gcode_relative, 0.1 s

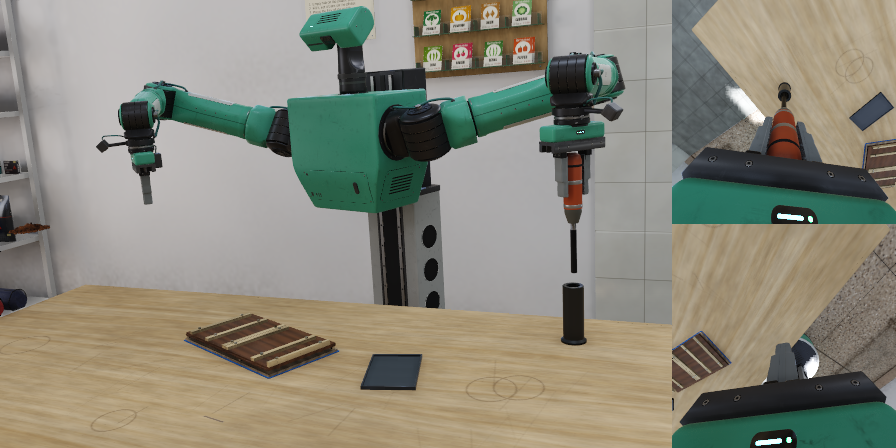R 520 -290 273, 0 0 -100, -41 -91 1, 0. L 199 687 299, -1 0 -100, 90 -43 -1, 34. Base. Camera 1435 1323 528, -68 -70 -19, -70 71 -8

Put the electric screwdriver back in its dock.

T2 G91 G1 X-0.3 Y-0.2 Z-0.6 A0.0 B0.0 C0.0 S0.2
